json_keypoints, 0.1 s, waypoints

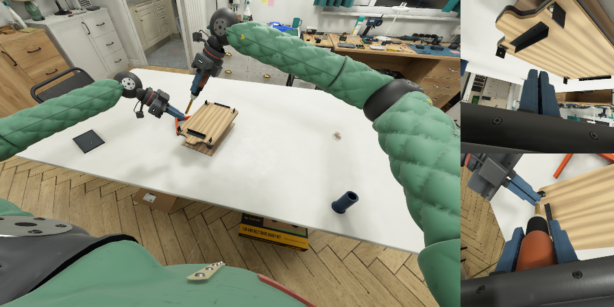R 672 282 294, -17 48 -86, 94 -19 -29, 34. L 643 362 172, 24 -68 -69, 94 33 1, 2. Camera 138 25 605, 63 15 -76, 24 -97 0
{"right": {"points": [691.8, 224.2, 397.8, 646.2, 286.9, 302.3, 696.9, 276.7, 286.6]}, "left": {"points": [614.2, 443.7, 255.2, 653.8, 365.7, 172.4, 633.2, 358.4, 172.2]}}

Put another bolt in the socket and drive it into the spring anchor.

{"right": {"points": [690.8, 229.9, 395.0, 661.2, 289.5, 294.6, 680.0, 285.7, 288.8]}, "left": {"points": [614.1, 443.4, 255.8, 653.2, 365.6, 172.6, 634.2, 359.0, 172.3]}}
